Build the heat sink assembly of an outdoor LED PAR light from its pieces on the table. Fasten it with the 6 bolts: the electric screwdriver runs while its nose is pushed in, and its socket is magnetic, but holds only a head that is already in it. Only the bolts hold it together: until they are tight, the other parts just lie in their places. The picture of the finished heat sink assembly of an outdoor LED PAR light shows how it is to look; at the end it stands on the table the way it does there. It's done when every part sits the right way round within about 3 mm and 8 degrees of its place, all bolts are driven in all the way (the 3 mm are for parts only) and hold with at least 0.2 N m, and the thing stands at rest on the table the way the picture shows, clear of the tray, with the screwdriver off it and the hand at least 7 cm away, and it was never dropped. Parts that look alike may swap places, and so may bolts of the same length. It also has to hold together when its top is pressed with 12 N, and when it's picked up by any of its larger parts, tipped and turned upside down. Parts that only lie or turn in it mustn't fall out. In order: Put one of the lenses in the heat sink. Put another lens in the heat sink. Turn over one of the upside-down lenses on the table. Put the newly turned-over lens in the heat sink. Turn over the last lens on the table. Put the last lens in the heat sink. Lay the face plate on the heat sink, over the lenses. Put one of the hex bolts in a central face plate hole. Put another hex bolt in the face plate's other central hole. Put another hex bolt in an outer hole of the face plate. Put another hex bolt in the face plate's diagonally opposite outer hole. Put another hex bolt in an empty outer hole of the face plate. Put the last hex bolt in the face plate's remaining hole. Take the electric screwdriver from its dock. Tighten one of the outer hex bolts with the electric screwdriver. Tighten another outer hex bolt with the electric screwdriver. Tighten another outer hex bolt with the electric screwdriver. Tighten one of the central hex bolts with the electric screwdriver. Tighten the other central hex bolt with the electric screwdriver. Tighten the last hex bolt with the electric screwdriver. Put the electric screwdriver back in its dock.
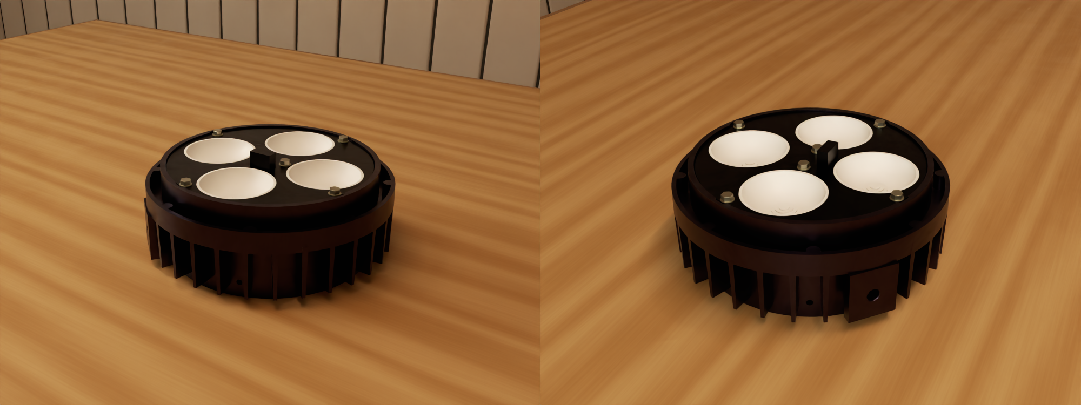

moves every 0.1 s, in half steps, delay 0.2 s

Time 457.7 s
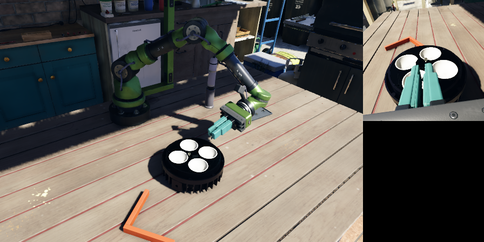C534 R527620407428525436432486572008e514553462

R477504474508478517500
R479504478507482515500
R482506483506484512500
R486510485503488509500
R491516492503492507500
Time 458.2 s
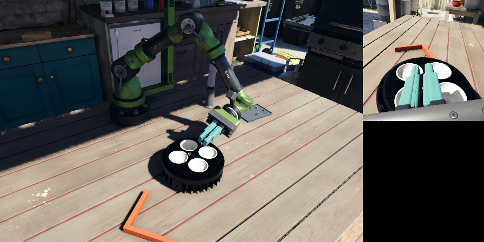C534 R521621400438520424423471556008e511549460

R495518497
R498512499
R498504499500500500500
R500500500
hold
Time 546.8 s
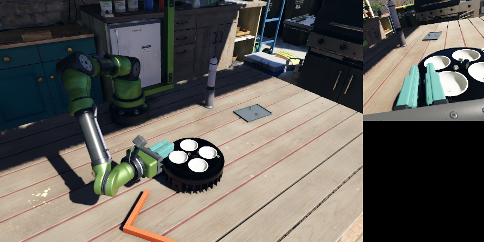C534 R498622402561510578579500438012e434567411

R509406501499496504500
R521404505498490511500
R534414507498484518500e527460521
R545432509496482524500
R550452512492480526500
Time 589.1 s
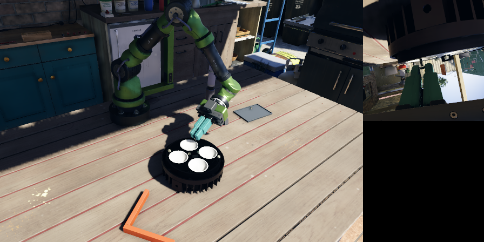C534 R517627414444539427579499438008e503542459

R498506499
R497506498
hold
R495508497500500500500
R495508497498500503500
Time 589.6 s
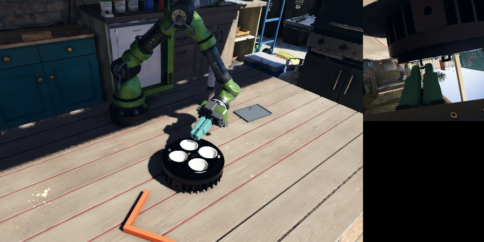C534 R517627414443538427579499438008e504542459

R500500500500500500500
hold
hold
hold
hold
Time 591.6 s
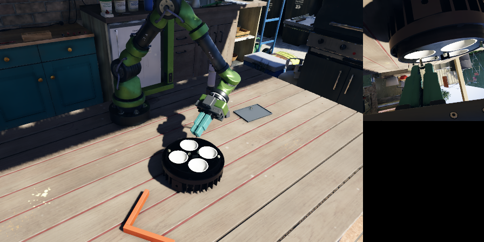C534 R517624414448554433579499438008e495535458

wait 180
R499500502
R497502505502500501500
R495504507
R499506504497500505500
R503508502491500506500
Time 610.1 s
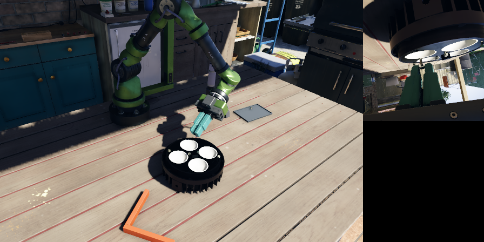C534 R517624415448554434579499438008e495535458

R502508501490500508500
R501506503489500509500
R501504503489500509500
R502504501490500508500
R500504500
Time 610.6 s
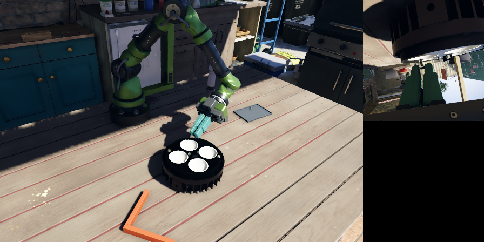C534 R517626416444543429579500438008e501540459

R500504500497500501500
R498504499
hold
R497502498501500503500
R497500498499500502500
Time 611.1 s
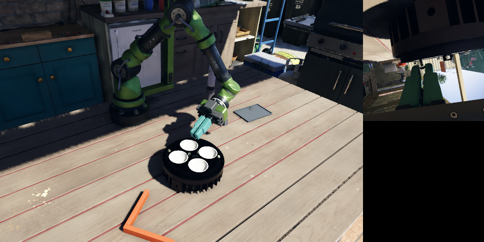C534 R517627416444540428579499438008e503542460

R498500499495500504500
R500500500490500508500
R502500501488500511500
R502502501486500510500
R503504502486500510500
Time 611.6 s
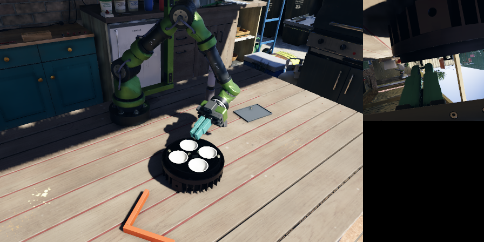C534 R517627416442534426579499438008e507544461

R503504502489500509500
R502504501493500507500
R502502501495500504500
R500502500496500502500
hold
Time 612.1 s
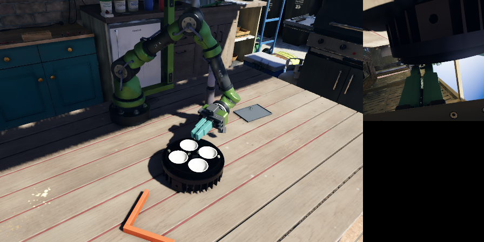C534 R518628416440521423579499438008e512550464

R500500500
hold
hold
hold
R500500500500500500515
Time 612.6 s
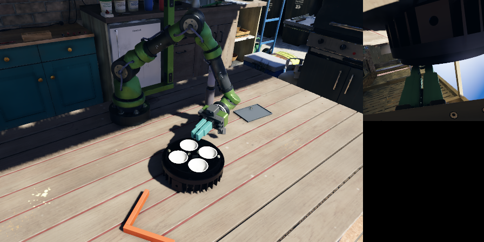C534 R518628416439520423579499438008e512550464

R500500500500500500504
hold
hold
hold
hold
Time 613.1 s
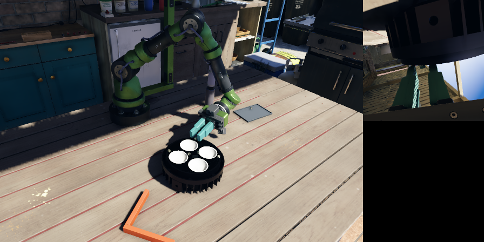C534 R518628416439520423579499438023e512550464

hold
hold
hold
hold
hold
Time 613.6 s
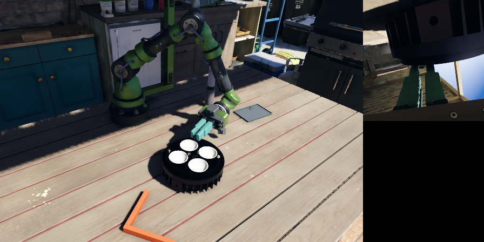C534 R518628416439520423579499438012e512550464

hold
hold
hold
hold
hold
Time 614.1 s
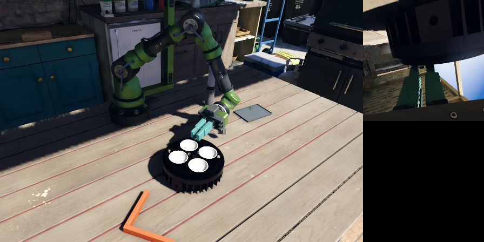C534 R518628416439520423579499438012e512550464

hold
hold
hold
hold
hold
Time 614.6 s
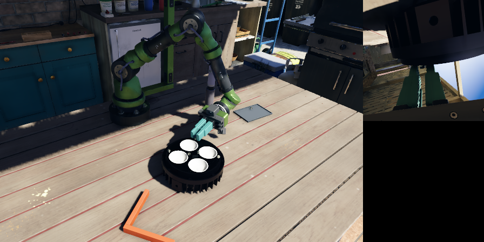C534 R518628416439520423579499438012e512550464

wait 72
R500498500
R500484500
R502470501503500499500
R517470507509496497500
R536476515516494494500
R550486522520492492500
R561494527526490491500e485486497
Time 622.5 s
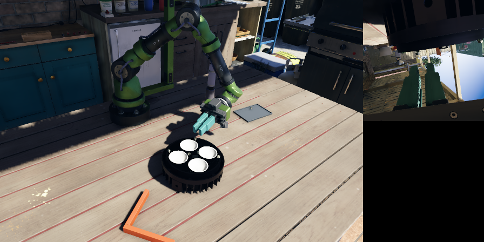C534 R522622418442527423580502440012e508544466

R565502533530488489500
R564506537531488487500
R564508544531488487500
R564508549532488488500
R560508554531488490500
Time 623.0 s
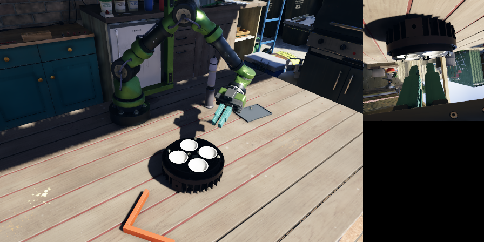C534 R539622428454553429587508451012e506542465

R559508560530488489500
R557508566531488487500
R555506569531488487500
R552504570531488487500e503504492
R551506574532488488500
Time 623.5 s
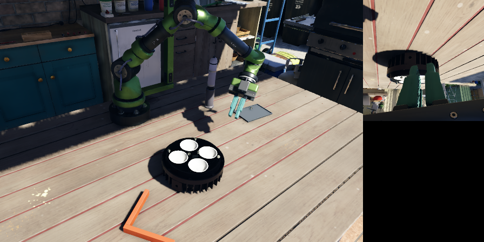C534 R555624446469577444593511464012e506542466

R551506574532488488500
R552506577531488487500
R551510581531488487500
R552512587531488487500
R554514591531488487500e524528497
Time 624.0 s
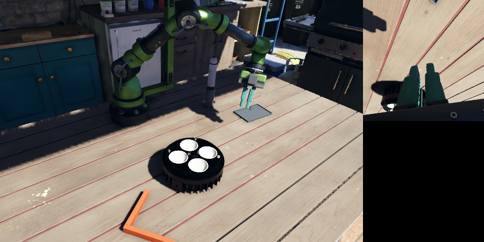C534 R570626467484593467597509478012e509545465

R553518592531488487500
R548524586530488489500
R542530580526490491500
R534538564520492492500
R523546547515494493500
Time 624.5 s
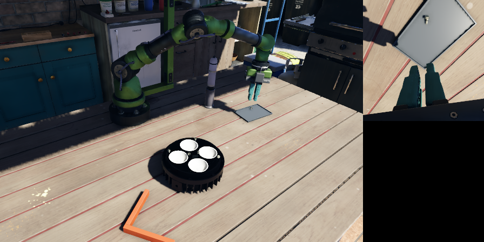C534 R583632491496600492599503490012e516554466

R511548530511498495500
R505544513
R501536503
R499526502
R498514499
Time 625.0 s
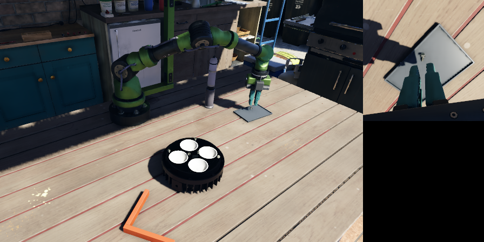C534 R586644499499600500600501493012e520561467

R500504500500498500500
Re500506493
R500500500
hold
hold
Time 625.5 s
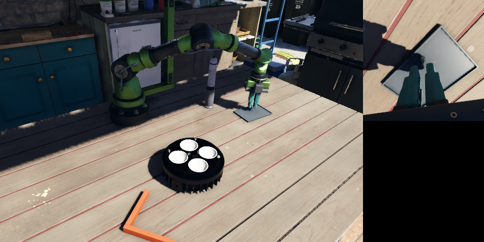C534 R586645499500600500600500494012e521563466

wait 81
R500502500
R501512506500502500500
R502520508
R501520506
R502516501
hold
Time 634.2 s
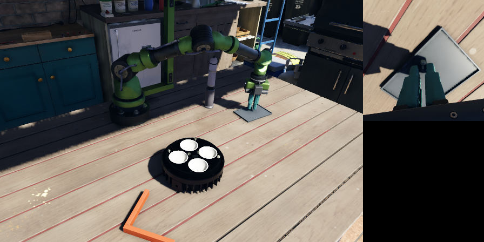C534 R586648500499600500600501493012e522564466

hold
hold
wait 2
R500500500500500500497
hold
hold
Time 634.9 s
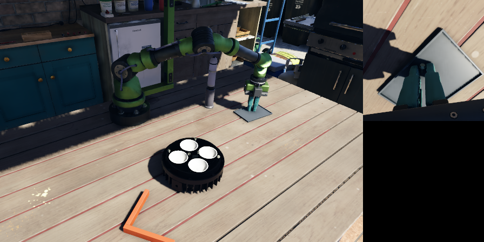C534 R587650500500600500600500493012e522565466

R500500500500500500497
hold
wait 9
R500494500
R500486500
R502484494
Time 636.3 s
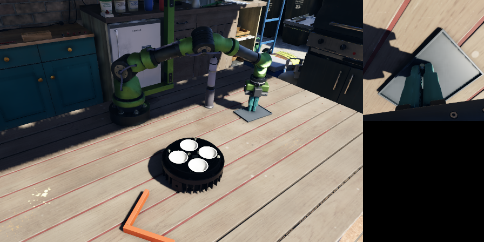C534 R587649500500600500600501493008e522565467

R507488486
R509496480
R509506480
R507514486
R503516495
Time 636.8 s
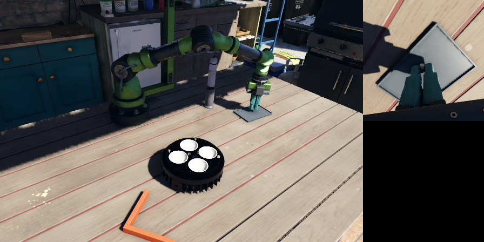C534 R588647496500600500600500493008e522565466

R502512501
hold
hold
hold
hold
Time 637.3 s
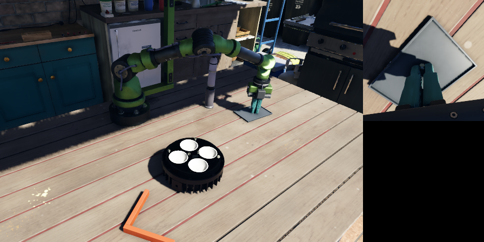C534 R589650496500600500600500493008e522566465

R500500500500500500504
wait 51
R500498500
R500486500
R498476499500504500500
R498480499500512500500
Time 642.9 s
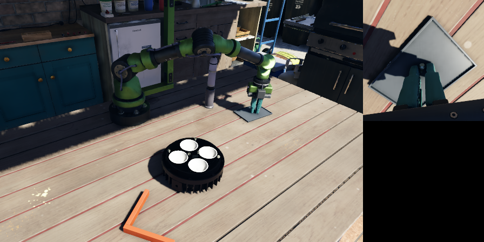C534 R589648496500600500600501493012e522565466

R498490499500520500500
R498494499500522500500
R498496499500520500500
R498498499500518500500
R497500501500516500500
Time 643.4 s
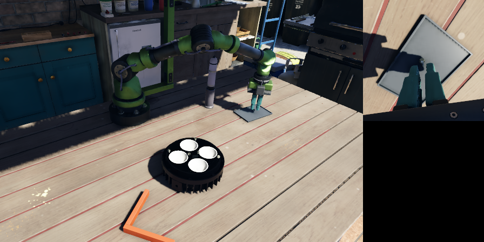C534 R588645495500600500597500476012e521563466

R498500499500512500500
R498500499500506500500
hold
R500500500500502500500
hold
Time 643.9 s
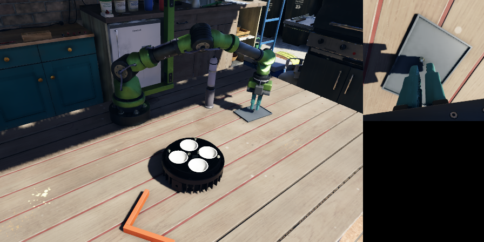C534 R588645495500600500595500468012e521562466

hold
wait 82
R502500504
R504502512500498500500
R506504519
R509504523500496500500
